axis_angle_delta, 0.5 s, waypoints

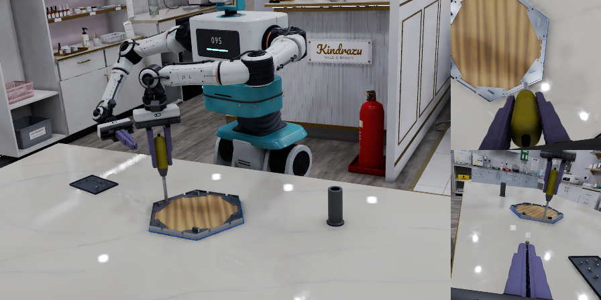R 364 -250 81, 17 96 -23, 98 -18 0, 2. L 511 103 141, 0 0 -100, 87 -49 0, 34. Base. Camera 1464 1359 721, -66 -68 -34, -70 71 -7

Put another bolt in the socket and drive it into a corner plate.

right position: 0.0 0.0 0.0; rotation: -0.18 0.97 -0.15 0.1; gripper: 0.0
left position: 0.0 -0.2 0.0; rotation: 0.00 0.00 -1.00 62.6; gripper: 2.4
base: 0.0 0.0 0.0
